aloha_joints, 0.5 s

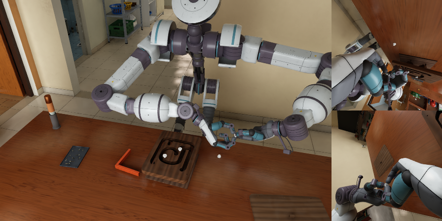R joints 96 27 -86 119 -141 34 -20, 563 281 196, -20 98 0, 70 14 -70, 3, tips 24 40 132, 27 71 135, 9 55 81. L joints 108 81 -92 109 -29 74 -46, 560 274 205, 20 -98 0, 69 14 71, 2, tips 25 -41 133, 27 -72 135, 9 -55 81. Torso joints 390. Base. Camera 1539 244 971, -79 -23 -56, -27 96 -2
[1.889, 1.416, -1.610, 1.903, -0.515, 1.283, -0.795, 0.02, 0.025, -0.041, 0.133, 0.027, -0.072, 0.135, 0.009, -0.055, 0.081, 1.667, 0.472, -1.499, 2.078, -2.468, 0.585, -0.356, 0.03, 0.024, 0.040, 0.132, 0.027, 0.071, 0.135, 0.009, 0.055, 0.081, 0.390, 0.000, 0.000, 0.000]

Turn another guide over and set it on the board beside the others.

[1.889, 1.415, -1.610, 1.903, -0.514, 1.283, -0.795, 0.03, 0.025, -0.040, 0.133, 0.027, -0.073, 0.135, 0.009, -0.055, 0.081, 1.667, 0.470, -1.499, 2.078, -2.469, 0.587, -0.356, 0.00, 0.024, 0.042, 0.132, 0.028, 0.068, 0.134, 0.009, 0.055, 0.081, 0.390, 0.000, 0.000, 0.000]
